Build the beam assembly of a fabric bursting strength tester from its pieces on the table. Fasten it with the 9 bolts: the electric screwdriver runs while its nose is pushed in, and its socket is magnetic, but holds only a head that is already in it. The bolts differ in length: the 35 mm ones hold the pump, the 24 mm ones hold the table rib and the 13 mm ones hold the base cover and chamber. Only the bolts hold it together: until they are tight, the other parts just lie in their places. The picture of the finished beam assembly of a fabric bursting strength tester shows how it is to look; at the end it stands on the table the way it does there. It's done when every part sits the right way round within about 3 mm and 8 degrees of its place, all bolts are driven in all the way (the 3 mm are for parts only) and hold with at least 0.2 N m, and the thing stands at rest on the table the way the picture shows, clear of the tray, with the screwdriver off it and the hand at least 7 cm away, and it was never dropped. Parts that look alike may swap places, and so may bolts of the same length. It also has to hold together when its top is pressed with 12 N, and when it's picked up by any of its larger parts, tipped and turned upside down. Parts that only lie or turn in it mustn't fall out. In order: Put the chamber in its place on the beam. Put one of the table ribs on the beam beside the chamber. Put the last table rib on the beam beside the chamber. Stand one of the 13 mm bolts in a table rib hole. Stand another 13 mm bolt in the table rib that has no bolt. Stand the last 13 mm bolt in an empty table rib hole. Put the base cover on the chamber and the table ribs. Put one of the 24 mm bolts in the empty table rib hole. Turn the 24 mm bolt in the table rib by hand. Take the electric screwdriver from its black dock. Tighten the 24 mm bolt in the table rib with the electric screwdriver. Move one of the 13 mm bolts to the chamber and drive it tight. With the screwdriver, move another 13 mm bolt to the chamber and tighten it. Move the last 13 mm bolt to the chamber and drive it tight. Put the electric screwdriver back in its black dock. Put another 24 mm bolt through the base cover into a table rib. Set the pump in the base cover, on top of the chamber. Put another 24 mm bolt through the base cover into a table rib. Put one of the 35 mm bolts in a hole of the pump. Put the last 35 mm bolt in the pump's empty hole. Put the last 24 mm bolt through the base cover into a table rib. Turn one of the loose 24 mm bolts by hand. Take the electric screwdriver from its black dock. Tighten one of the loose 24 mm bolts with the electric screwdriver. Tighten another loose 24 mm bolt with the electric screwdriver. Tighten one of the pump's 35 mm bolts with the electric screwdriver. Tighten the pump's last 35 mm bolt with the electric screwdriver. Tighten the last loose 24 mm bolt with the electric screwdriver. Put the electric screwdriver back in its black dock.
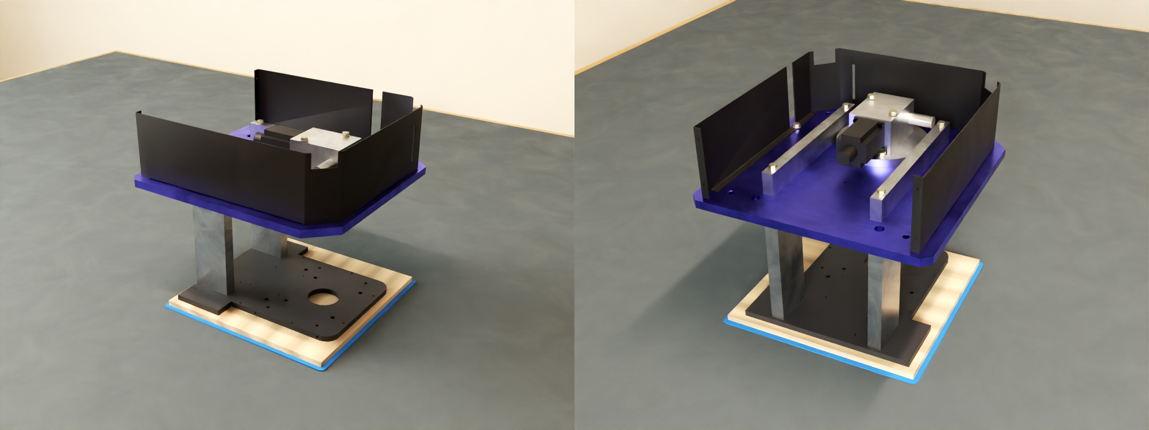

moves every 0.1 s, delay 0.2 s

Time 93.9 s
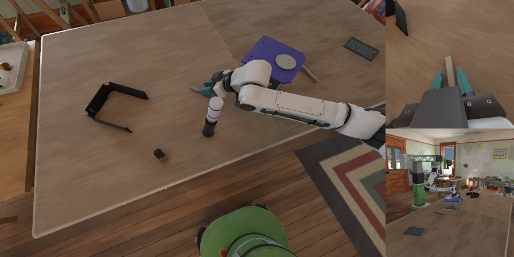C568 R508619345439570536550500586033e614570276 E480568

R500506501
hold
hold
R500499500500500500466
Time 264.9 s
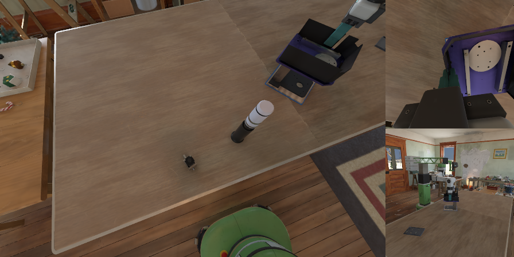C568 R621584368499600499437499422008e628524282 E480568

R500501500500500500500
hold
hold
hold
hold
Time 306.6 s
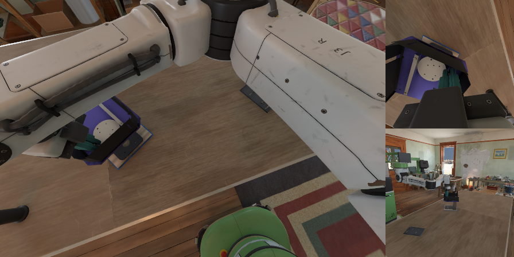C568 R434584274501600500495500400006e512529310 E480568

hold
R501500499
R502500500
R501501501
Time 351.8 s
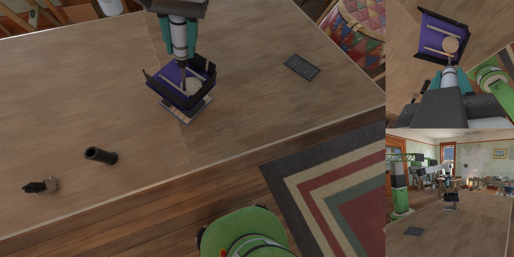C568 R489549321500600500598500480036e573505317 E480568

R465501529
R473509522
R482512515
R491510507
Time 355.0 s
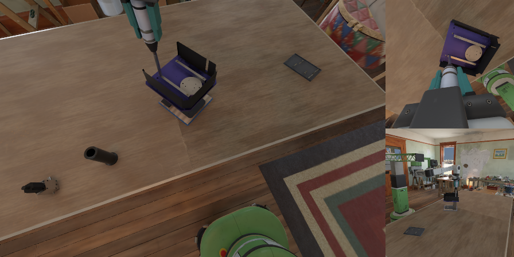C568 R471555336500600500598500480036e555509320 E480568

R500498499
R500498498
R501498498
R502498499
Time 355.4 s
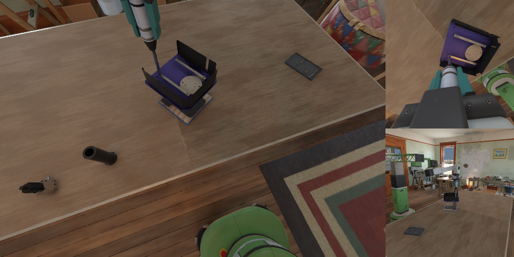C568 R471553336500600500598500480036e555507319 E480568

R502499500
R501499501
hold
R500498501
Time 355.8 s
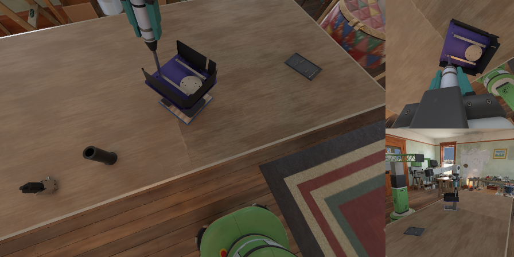C568 R471553336499600500598501480036e556507319 E480568

R499498502
R498499501
R498499500
R497498499
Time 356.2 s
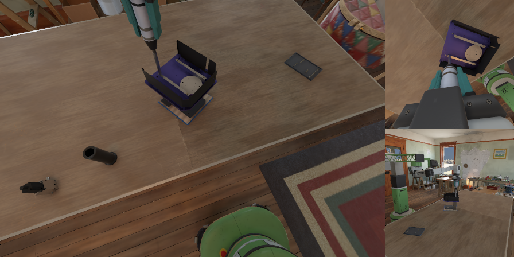C568 R471553336500600499598500480036e555507319 E480568

R498498498
R499498498
R500499497
R501499497
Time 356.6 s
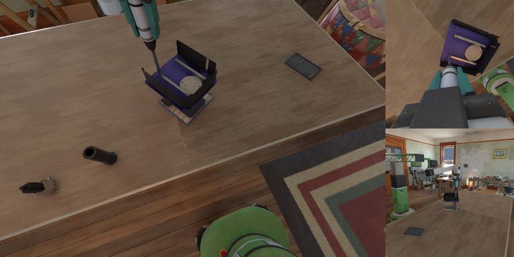C568 R470553336501600500598499480036e554507319 E480568

R501499499
R501499502
R501500501
R501501500
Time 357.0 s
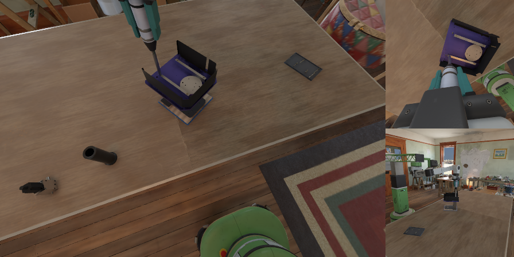C568 R471554336500600500598500480036e555507319 E480568

R501501500
R500502500
hold
R500502500
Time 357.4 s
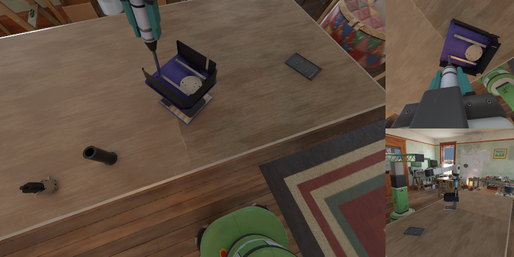C568 R471554336499600500598501480036e555507319 E480568

hold
R501503500
hold
hold
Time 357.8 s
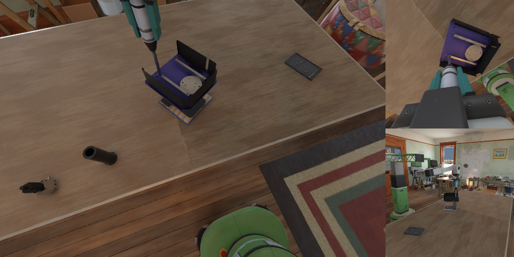C568 R471554336499600500598501480036e555508319 E480568

hold
hold
hold
hold
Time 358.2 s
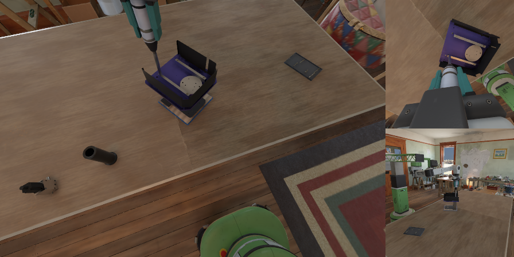C568 R471554336500600500598500480036e555508319 E480568

hold
hold
R500498499
R500492499
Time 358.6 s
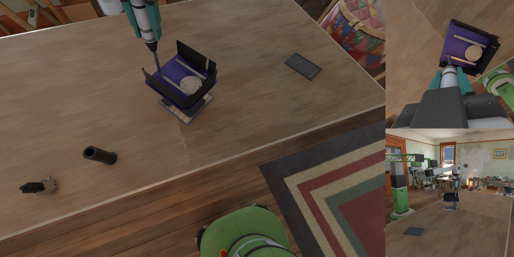C568 R471554336500600500598500480036e555508319 E480568

R504483497
R512473494
R527476491e526475494
R541487488e543475491
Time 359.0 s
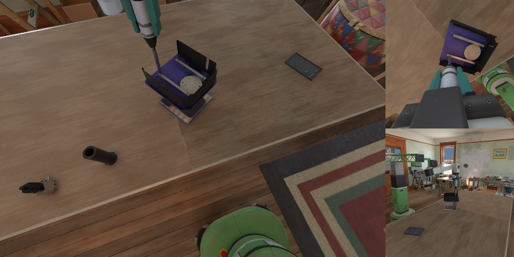C568 R473548335499600500598501480036e557504319 E480568

R550497485
R551503484
R545508486e545504489
R536511488
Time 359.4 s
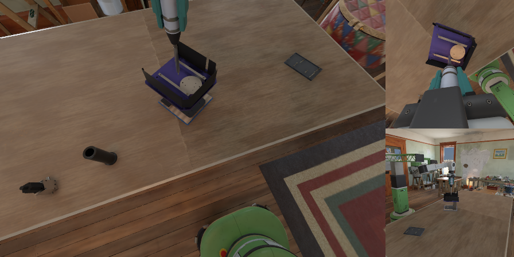C568 R492546329499600500598501480036e577499315 E480568

R522513492
R510511497
R503508500
R501506500
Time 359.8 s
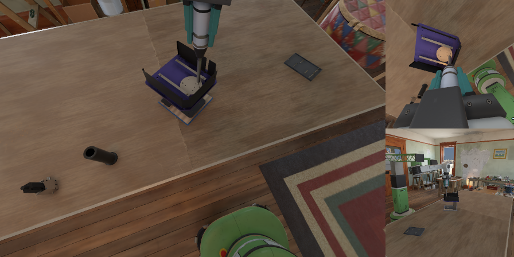C568 R503551326500600500598501480036e588503312 E480568

R501503500
R500500500
hold
hold
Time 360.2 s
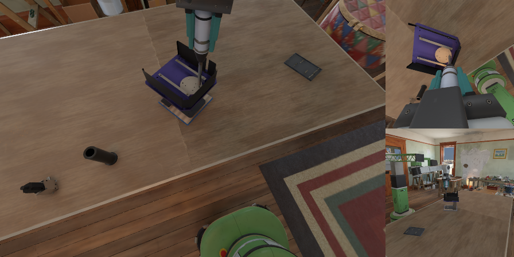C568 R503553326500600500598500480036e588504312 E480568

hold
hold
hold
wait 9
R501499500
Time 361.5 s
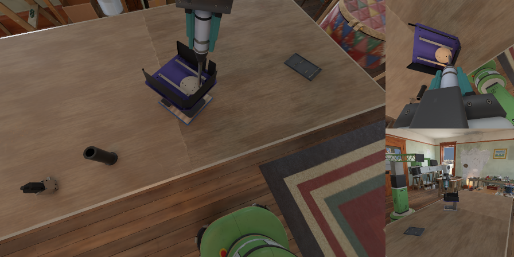C568 R503553326500600500598500480036e588504312 E480568

hold
R501500501
R501501501
R501501500
R500500500
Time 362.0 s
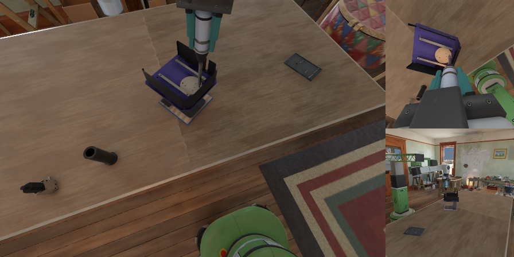C568 R503554326500600500598500480036e588504312 E480568

R500500500
hold
hold
hold
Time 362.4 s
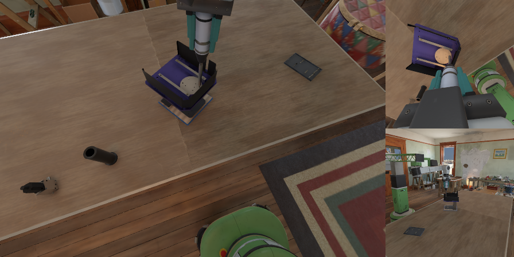C568 R504554326500600500598500480036e589505312 E480568

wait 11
R500500499
R500502499
R500502500
R500501500
R501500500
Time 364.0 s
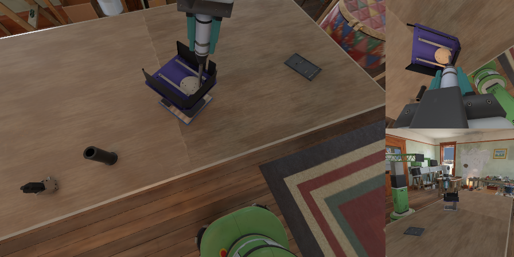C568 R504555326500600500598500480036e589505312 E480568

hold
hold
hold
hold
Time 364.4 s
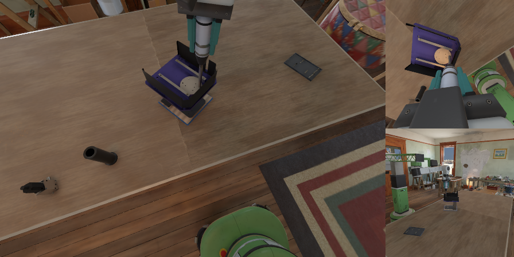C568 R504556326499600500598501480036e589506312 E480568

R499499500
hold
R499499499
hold
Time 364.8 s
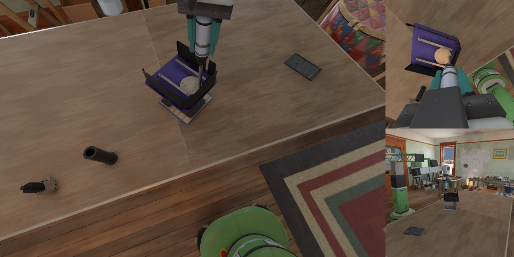C568 R503556326500600500598500480036e588506312 E480568

R500499498
hold
R501499499
hold
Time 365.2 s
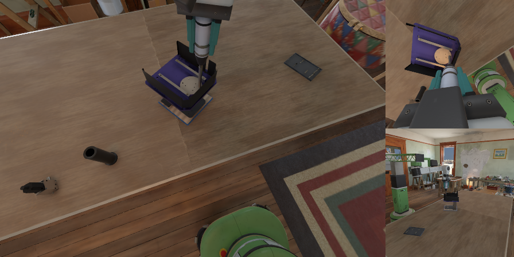C568 R503556326500600501598500480036e589505312 E480568

R501499500
R501499501
hold
hold
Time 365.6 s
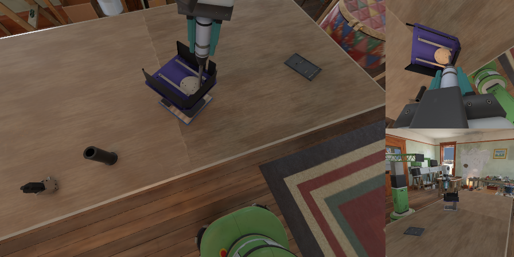C568 R504556326499600500598501480036e589506312 E480568

R499500500
hold
hold
hold
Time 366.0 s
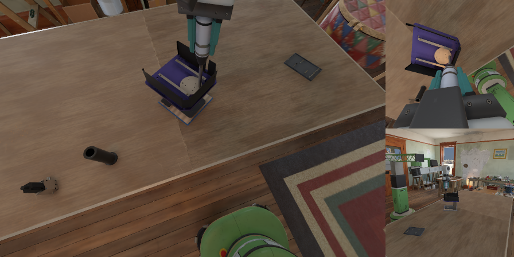C568 R504556326500600500598500480036e589506312 E480568

hold
hold
hold
hold
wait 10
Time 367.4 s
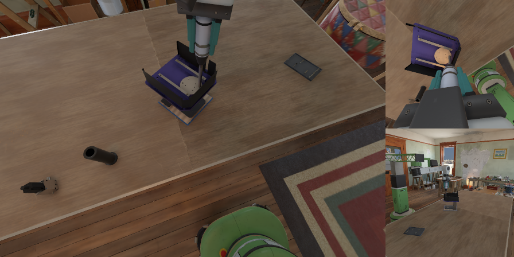C568 R504556326500600500598500480036e589506312 E480568

hold
hold
hold
hold
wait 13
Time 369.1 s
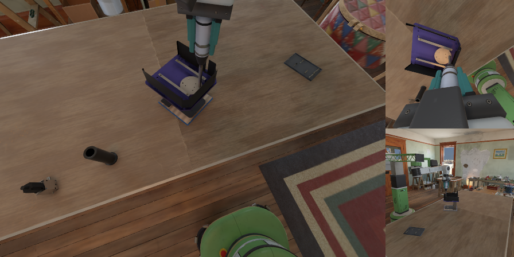C568 R504556326500600500598500480036e589506312 E480568

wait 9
R501501499
hold
R500502500
hold
R500502500
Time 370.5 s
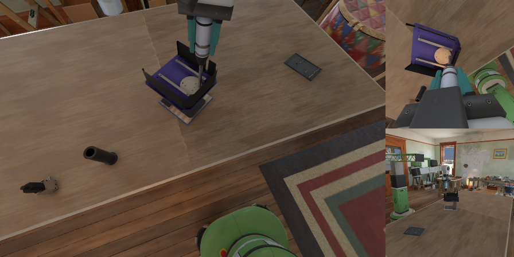C568 R504556326499600500598501480036e589506312 E480568

hold
hold
R500502500
hold
hold
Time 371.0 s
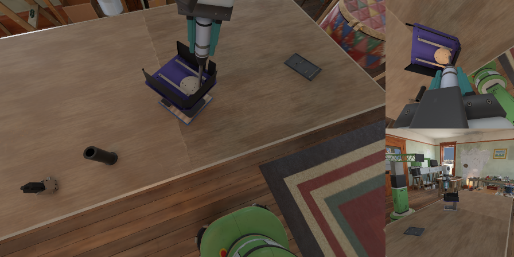C568 R504556326499600500598501480036e589506312 E480568

R500502499
hold
R500503499
hold
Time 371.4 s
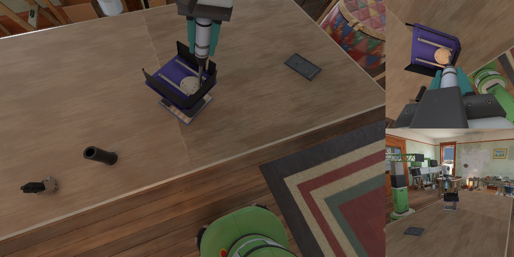C568 R504556326500600500598501480036e589506312 E480568

hold
hold
hold
hold
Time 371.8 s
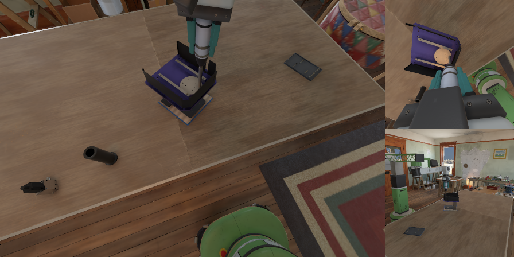C568 R504557326500600500598501480036e589506312 E480568

hold
hold
hold
hold
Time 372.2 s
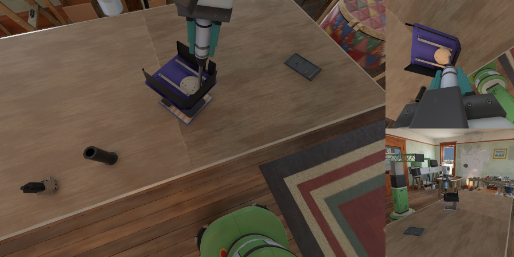C568 R504557326500600500598500480036e589506312 E480568

R501503499
hold
hold
hold
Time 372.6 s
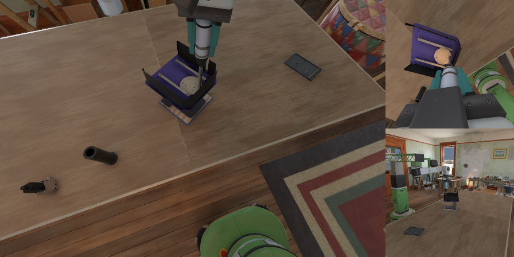C568 R504557326499600500598501480036e589507312 E480568

hold
hold
R500502499
hold
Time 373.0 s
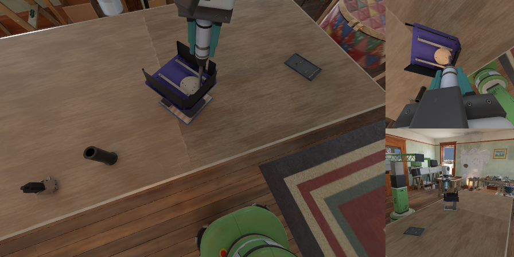C568 R504557326499600500598501480036e589507312 E480568

R500503500
hold
hold
hold
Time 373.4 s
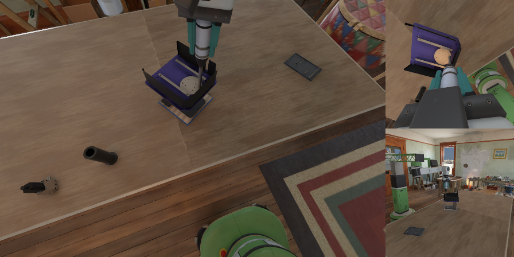C568 R504557326499600500598501480036e589507312 E480568

hold
R501503500
hold
hold
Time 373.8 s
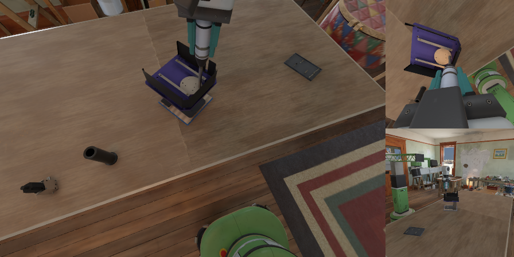C568 R504557326499600500598501480036e589507312 E480568

hold
R500503499
hold
hold
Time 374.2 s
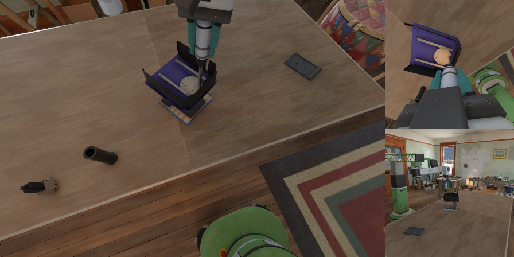C568 R504557326499600500598501480036e589507312 E480568

R501502500
R501503500
hold
hold
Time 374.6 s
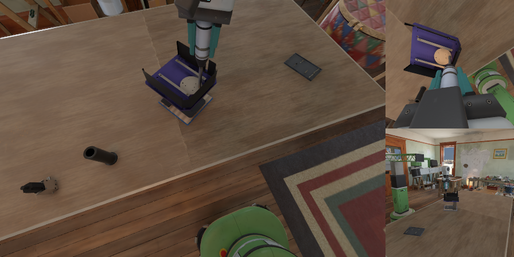C568 R504558326499600500598501480036e589507312 E480568

hold
hold
hold
hold
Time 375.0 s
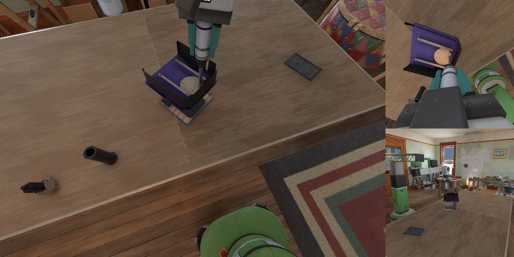C568 R504558326499600500598501481036e589507312 E480568

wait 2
R501502500
R500498500
R500493501e498492499
R502486505
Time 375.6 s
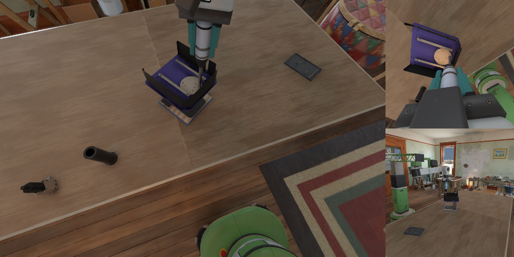C568 R504557326499600500598501480036e589507312 E480568

R504478510
R507481514
R508491516
R506499511
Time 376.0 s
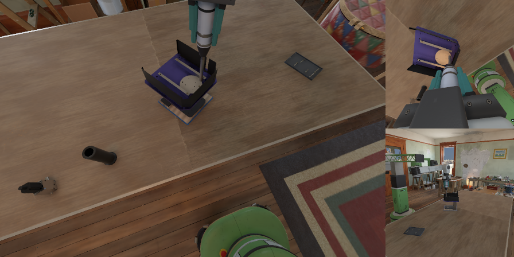C568 R505550330500600500598500480036e589502311 E480568

R503503505
R501504501
R500503500
hold
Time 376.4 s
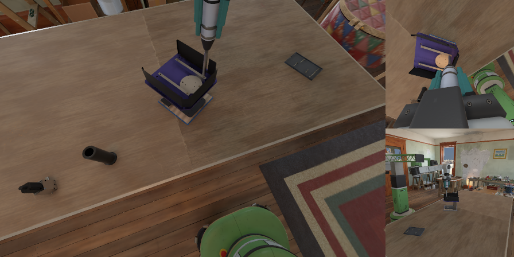C568 R507551333500600500598500480036e590503311 E480568

hold
hold
R500499500
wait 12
R500500500
R500501500
R500501500
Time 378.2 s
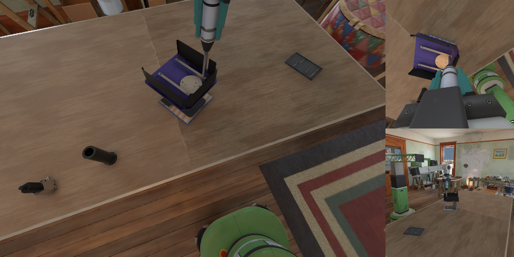C568 R507552333500600500598500480036e590504311 E480568

R500500500
R500499501
hold
R500499500
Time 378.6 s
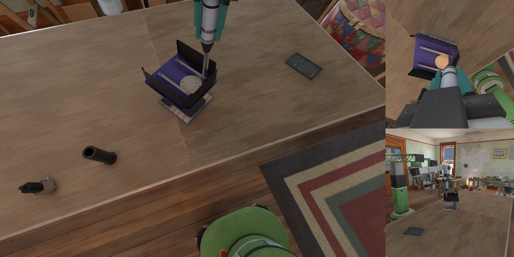C568 R507553333500600500598500480036e590504311 E480568

R500499499
R500499498
hold
R501499498
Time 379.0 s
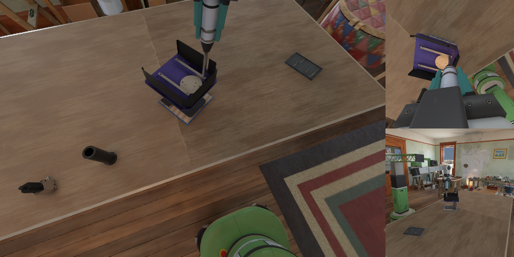C568 R507553333500600500598500480036e590504311 E480568

hold
R502499499
R502499500
R502499501
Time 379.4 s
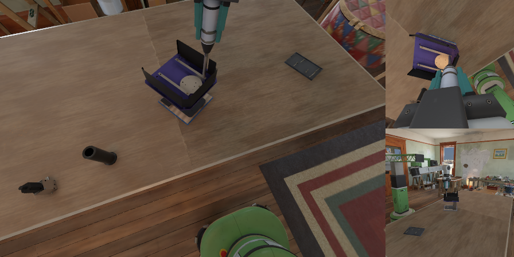C568 R507553333500600500598500480036e591504311 E480568

R501499502
R501499502
R500499501
R499498501
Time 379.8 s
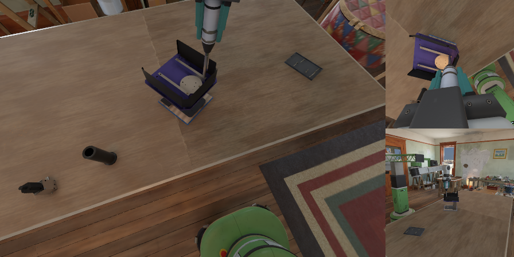C568 R508553333499600500598501480036e591505311 E480568

R498498500
R497499500
R498499499
R499499498
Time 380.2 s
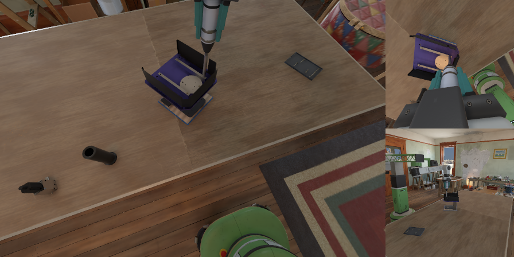C568 R507553333500600500598500480036e590505311 E480568

hold
R501498498
hold
R501498501
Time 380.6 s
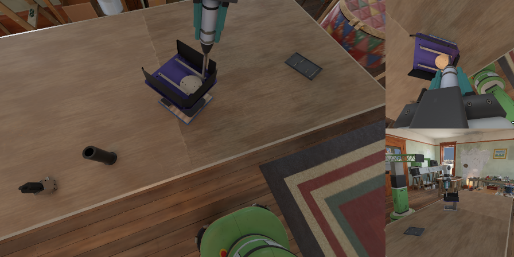C568 R507553333500600500598500480036e590505311 E480568

R501499502
R500501500
R500501499
R501501499
